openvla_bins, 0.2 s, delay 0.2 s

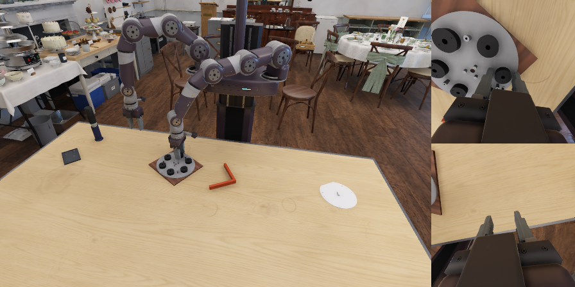R -440 -93 1239, -2 80 60, -97 -16 19, 48. L -190 56 1189, 1 78 62, 27 -60 75, 44. Base. Camera 782, 2 -80 -59

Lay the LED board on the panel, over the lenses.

128 128 128 128 128 128 130 132 119 113 128 125 126 70 128 128 128
